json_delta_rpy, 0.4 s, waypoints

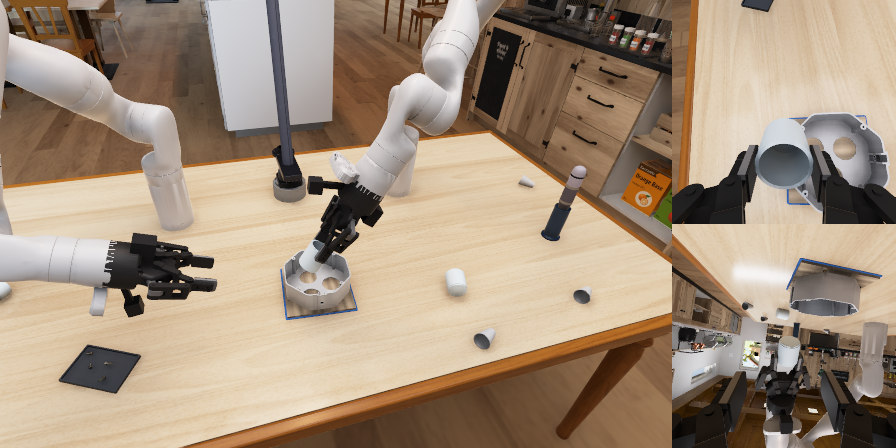R 489 -241 945, 1 93 -36, -99 -4 -13, 62. L 473 -20 947, 2 -56 -83, -99 11 -10, 43. Camera 1027 -170 1438, -76 24 -61, 28 96 2

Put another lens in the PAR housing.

{"right": {"position": {"x": -46.8, "y": -93.3, "z": -12.6}, "rotation": {"roll": -14.7, "pitch": -7.9, "yaw": 6.1}}, "left": {"position": {"x": -42.8, "y": 23.1, "z": -33.5}, "rotation": {"roll": 23.4, "pitch": -3.5, "yaw": -7.9}, "grip": 0.36}}
